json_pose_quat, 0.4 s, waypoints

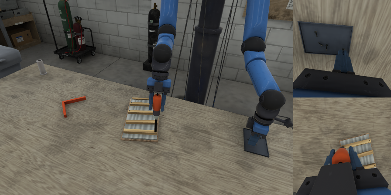R 655 -45 171, 35 8 -93, 29 -96 3, 39. L 545 359 43, 0 1 -100, 100 -2 0, 2. Base. Camera 1239 183 665, -74 -35 -58, -43 90 1
{"right": {"position": [0.655, -0.045, 0.171], "rotation": [0.013, -0.972, -0.146, -0.185], "gripper": 0.039}, "left": {"position": [0.545, 0.359, 0.043], "rotation": [0.004, -0.715, -0.699, -0.001], "gripper": 0.002}, "base": [0.000, 0.000, 0.000]}

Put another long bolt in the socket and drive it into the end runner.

{"right": {"position": [0.654, -0.045, 0.171], "rotation": [0.014, -0.972, -0.145, -0.185], "gripper": 0.001}, "left": {"position": [0.546, 0.360, 0.043], "gripper": 0.000}}
